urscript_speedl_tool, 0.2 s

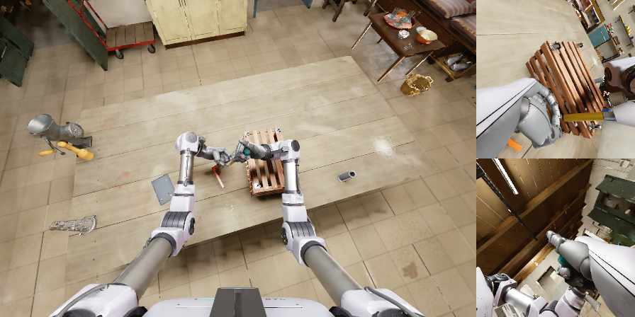R -4 500 173, -52 -28 -81, -70 -40 59, 0, tips 69 94 79, 21 32 68, 5 29 61, -10 28 59, -27 39 71. L -37 702 237, 67 24 -70, -46 -60 -66, 0, tips 15 -40 108, 21 -51 110, 5 -44 68, -12 -41 60, -27 -38 54. Base. Head 0 69. Camera 869, 0 93 36, 100 0 0

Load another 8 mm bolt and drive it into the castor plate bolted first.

speedl(in_tool([0.000, 0.000, 0.000, 0.00, 0.00, 0.00]), a=5) # right
rq_move(254) # right
set_thumb([0.000, 0.000, 0.000]) # right
set_index([0.000, 0.000, 0.000]) # right
set_middle([0.000, 0.000, 0.000]) # right
set_ring([0.000, 0.000, 0.000]) # right
set_little([0.000, 0.000, 0.000]) # right
speedl(in_tool([0.002, 0.007, 0.003, 0.00, 0.00, 0.00]), a=5) # left
rq_move(255) # left
set_thumb([0.000, 0.000, 0.000]) # left
set_index([0.000, 0.000, 0.000]) # left
set_middle([0.000, 0.000, 0.000]) # left
set_ring([0.000, 0.000, 0.000]) # left
set_little([0.000, 0.000, 0.000]) # left
set_base([0.000, 0.000, 0.00])
set_head([0.00, 0.00])
